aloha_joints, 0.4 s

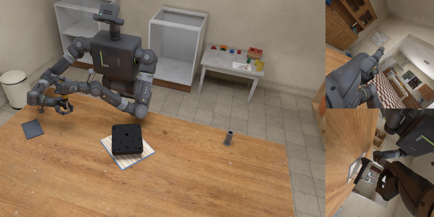R joints 30 41 -26 95 126 -80 -159, 432 -114 162, 45 87 -20, -89 46 0, 0, tips 17 39 107, 19 51 108, 7 45 63, -10 43 56, -22 41 51. L joints 39 4 -44 113 31 -30 89, 418 -180 370, -14 -98 11, -97 12 -20, 0, tips 67 -94 79, 21 -34 67, 6 -30 60, -11 -26 55, -29 -43 71. Torso joints 265. Base. Camera 1317 625 1126, -75 -17 -65, -27 96 7
[0.684, 0.063, -0.775, 1.976, 0.542, -0.532, 1.551, 0.00, 0.067, -0.094, 0.079, 0.021, -0.034, 0.067, 0.006, -0.030, 0.060, -0.011, -0.026, 0.055, -0.029, -0.043, 0.071, 0.532, 0.716, -0.451, 1.660, 2.201, -1.391, -2.773, 0.00, 0.017, 0.039, 0.107, 0.019, 0.051, 0.108, 0.007, 0.045, 0.063, -0.010, 0.043, 0.056, -0.022, 0.041, 0.051, 0.265, 0.000, 0.000, 0.000]

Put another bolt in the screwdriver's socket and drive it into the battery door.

[0.686, 0.063, -0.773, 1.980, 0.540, -0.544, 1.554, 0.01, 0.064, -0.096, 0.079, 0.022, -0.035, 0.063, 0.005, -0.033, 0.058, -0.011, -0.028, 0.051, -0.029, -0.043, 0.070, 0.519, 0.717, -0.445, 1.676, 2.194, -1.370, -2.764, 0.00, 0.020, 0.059, 0.093, 0.024, 0.031, 0.090, 0.007, 0.045, 0.063, -0.010, 0.043, 0.056, -0.021, 0.041, 0.051, 0.265, 0.000, 0.000, 0.000]
